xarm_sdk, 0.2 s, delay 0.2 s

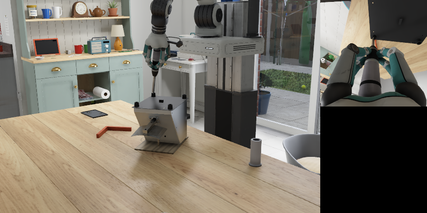R 434 85 342, -6 -30 -95, 95 -30 4, 24, tips 0 -23 146, 18 0 144, 9 15 145, -12 15 146, -22 -6 146. Base. Camera 1339 1481 571, -54 -81 -24, -83 56 -2
arm.set_servo_cartesian([433.9, 84.8, 342.1, 177.7, 17.9, 71.6])
arm.set_gripper_position(130)
arm.move_thumb(0.0, -23.2, 146.0)
arm.move_index(18.0, 0.0, 144.2)
arm.move_middle(8.9, 15.1, 145.0)
arm.move_ring(-12.4, 15.1, 145.8)
arm.move_little(-22.3, -6.1, 146.1)
base.move(0.0, 0.0, 0.0)

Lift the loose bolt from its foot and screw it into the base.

arm.set_servo_cartesian([433.2, 81.1, 341.8, 177.7, 17.8, 71.6])
arm.set_gripper_position(49)
arm.move_thumb(-2.0, -1.7, 134.0)
arm.move_index(0.3, -13.1, 137.3)
arm.move_middle(-1.4, 8.3, 139.0)
arm.move_ring(-2.4, -6.9, 130.8)
arm.move_little(12.6, 2.1, 121.2)
base.move(-0.2, 0.0, 0.0)
